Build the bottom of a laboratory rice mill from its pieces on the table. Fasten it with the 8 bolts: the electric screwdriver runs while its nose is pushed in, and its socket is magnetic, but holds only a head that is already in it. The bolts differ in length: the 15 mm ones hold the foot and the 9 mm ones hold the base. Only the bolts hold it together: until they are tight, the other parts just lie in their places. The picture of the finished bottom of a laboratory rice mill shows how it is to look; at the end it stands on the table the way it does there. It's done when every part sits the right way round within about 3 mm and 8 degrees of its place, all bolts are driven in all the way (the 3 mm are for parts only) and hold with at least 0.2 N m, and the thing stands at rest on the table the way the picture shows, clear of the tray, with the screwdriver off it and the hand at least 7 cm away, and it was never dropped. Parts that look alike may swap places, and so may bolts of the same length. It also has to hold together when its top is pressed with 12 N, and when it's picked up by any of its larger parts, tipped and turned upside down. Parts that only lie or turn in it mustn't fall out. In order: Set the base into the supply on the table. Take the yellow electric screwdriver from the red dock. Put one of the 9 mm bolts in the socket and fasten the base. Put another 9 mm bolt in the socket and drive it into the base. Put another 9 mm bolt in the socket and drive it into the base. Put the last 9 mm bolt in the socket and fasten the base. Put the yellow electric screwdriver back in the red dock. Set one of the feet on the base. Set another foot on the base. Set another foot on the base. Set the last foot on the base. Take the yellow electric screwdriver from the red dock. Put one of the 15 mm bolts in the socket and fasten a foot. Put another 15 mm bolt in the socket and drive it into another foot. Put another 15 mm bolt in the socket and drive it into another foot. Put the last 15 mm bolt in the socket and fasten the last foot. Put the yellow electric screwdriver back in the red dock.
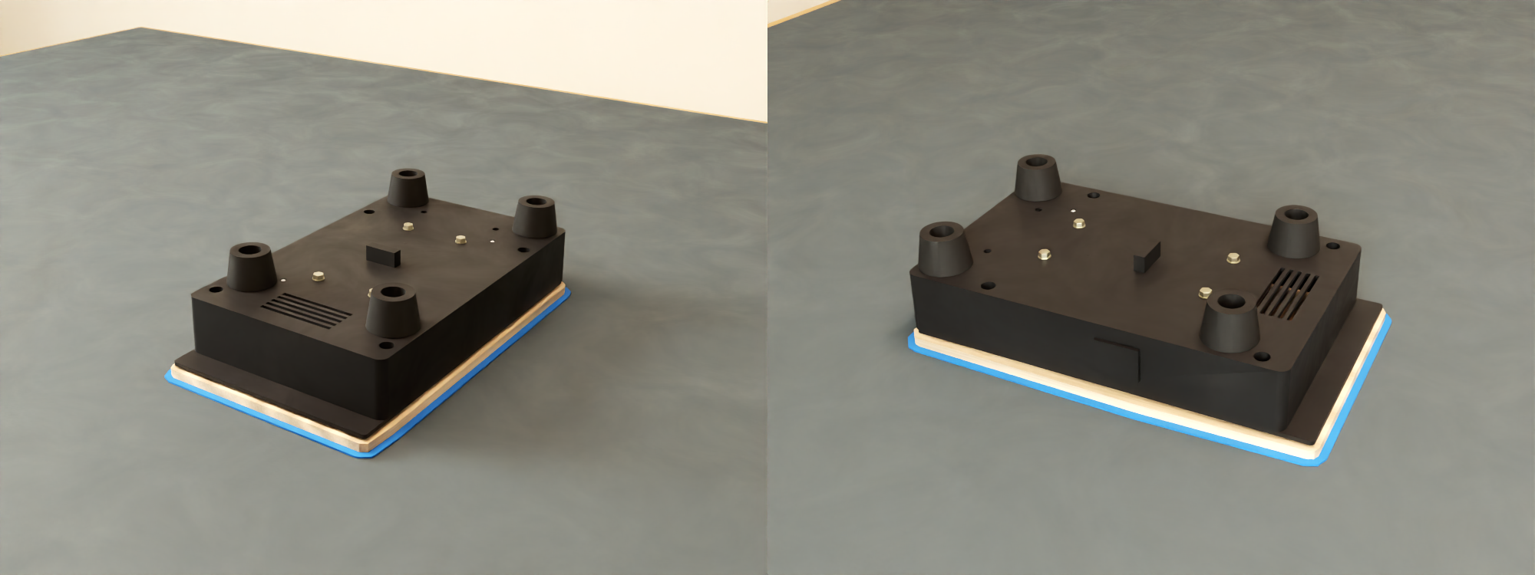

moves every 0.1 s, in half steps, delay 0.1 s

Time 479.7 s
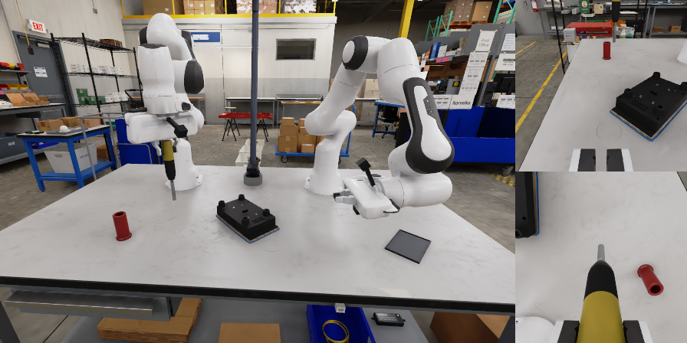C520 R429549423501600500433500426030e404457534 L555575401401513507508500600008e600475472

R394500494501466502500
R394506494500466500500
R395510496500468500500
R402514498500470500500
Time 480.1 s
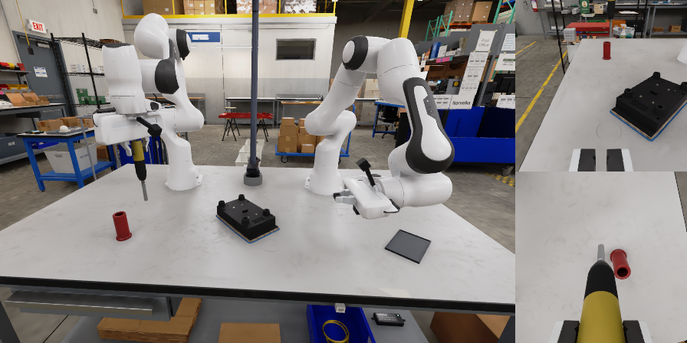C520 R407549423501600500454500411030e401457536 L555575401401513507508500600008e600475472

R418516498498476501500
R436516498498482501500
R459512500500486503500
R476508499501492502500
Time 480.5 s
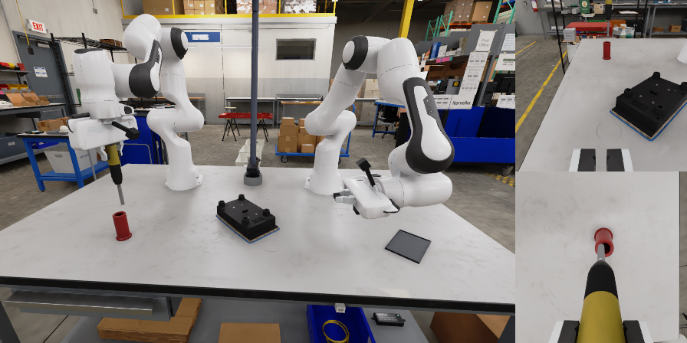C520 R389553422501600499472500404030e399457534 L555575401401513507508500600008e600475472

R489504499
R497500500500500500500
R500498500
hold
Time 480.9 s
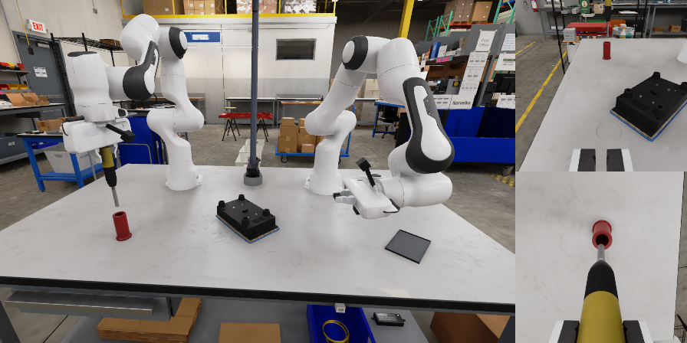C520 R386554422500600500475500403030e399457532 L555575401401513507508500600008e600475472

hold
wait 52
R500500500
R500506500
R500516500
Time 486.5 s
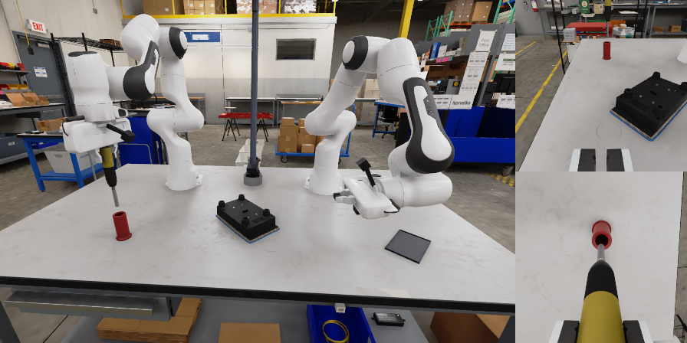C520 R386554422500600500475500403030e399457532 L555575401401513507508500600008e600475472

R500532500
R501548502
R501560502
R498564501
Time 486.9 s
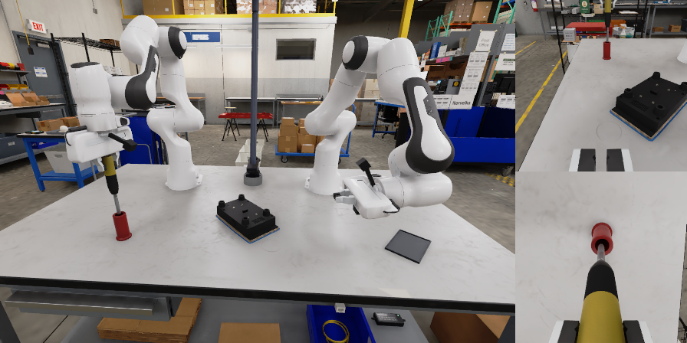C520 R386562422500600500475500403030e399457529 L555575401401513507508500600008e600475472

R500560500
R502552499
R502538499
R500524500
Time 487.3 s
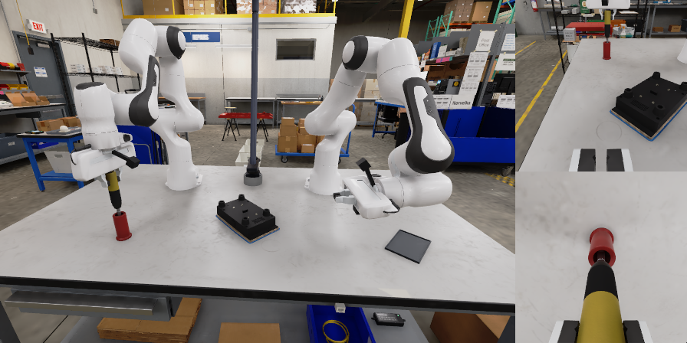C520 R386574422500600500475500403030e401458521 L555575401401513507508500600008e600475472

hold
hold
R500498500
hold
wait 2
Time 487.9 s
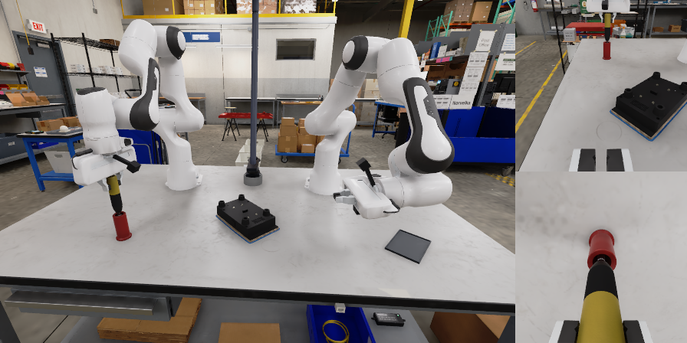C520 R386577422500600500475500403030e401459518 L555575401401513507508500600008e600475472

hold
R502500499
R502502499
R500504500
R498506501
R498508501
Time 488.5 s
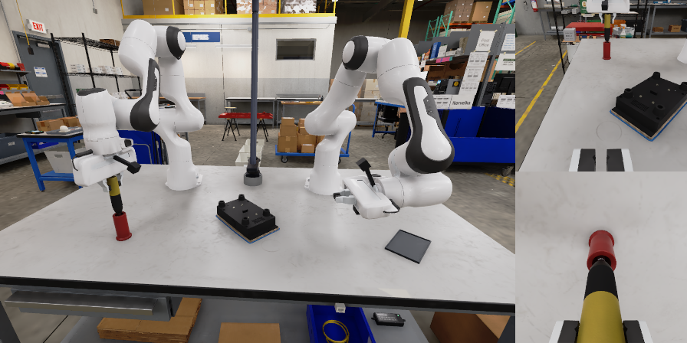C520 R386577422500600500475500403030e401459518 L555575401401513507508500600008e600475472

R500508500
R500508500
R500508500
R500508500
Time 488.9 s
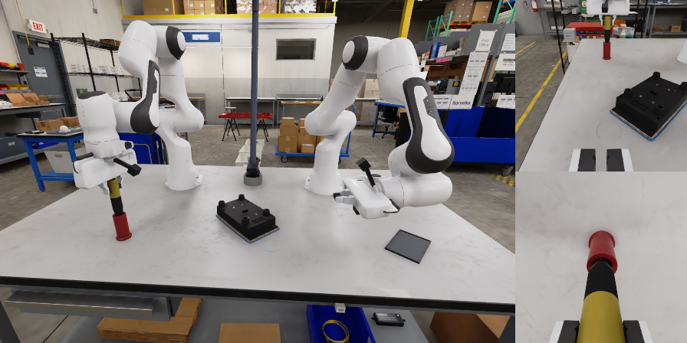C520 R386580422500600500475500403030e401459516 L555575401401513507508500600008e600475472

R500508500
R500508500
R500506500
R500504500
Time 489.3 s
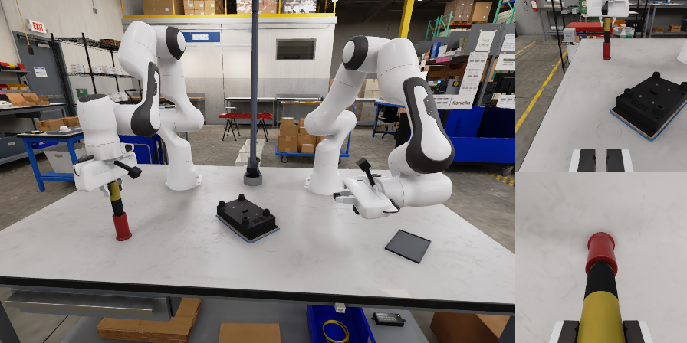C520 R386581422501600499475500403030e402459515 L555575401401513507508500600008e600475472

hold
hold
R498502501
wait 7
R500504500501500502518
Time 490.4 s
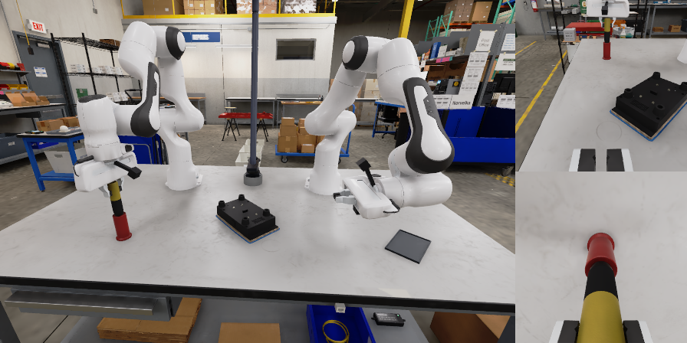C520 R386582422501600499475500403030e402459514 L555575401401513507508500600008e600475472

hold
hold
R500500500
R500494500
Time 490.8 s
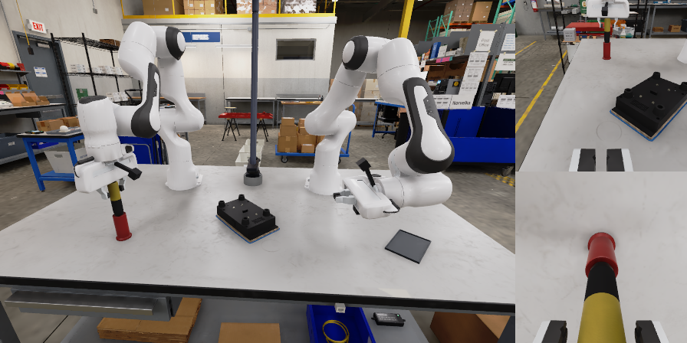C520 R386582422500600500475500403048e402460514 L555575401401513507508500600008e600475472

R500486500
R500468497
R500452497
R500440497
